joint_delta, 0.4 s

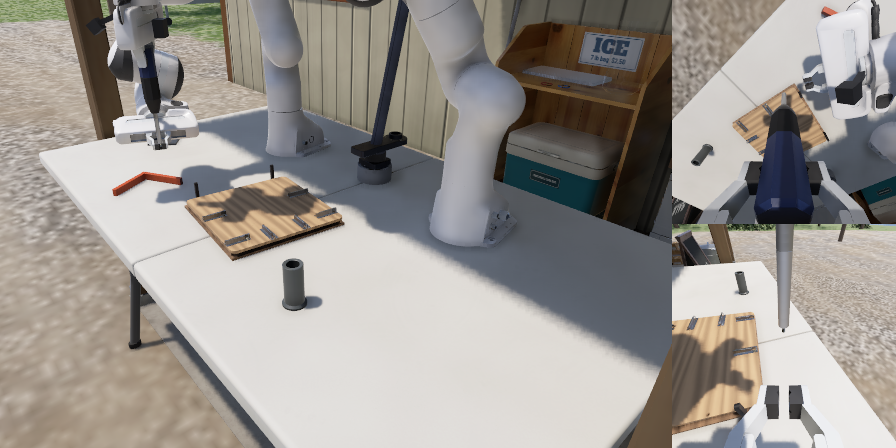R joints -26 14 25 144 97 61 -157, 531 -216 166, 31 90 -31, 95 -33 1, 8. L joints 32 32 22 69 -11 81 13, 550 -156 380, 0 -1 -100, -63 -78 0, 33. Camera 946 966 587, -56 -67 -48, -77 64 0

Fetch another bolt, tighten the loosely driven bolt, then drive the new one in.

R481494442496282473494510 L428371492738543385500467
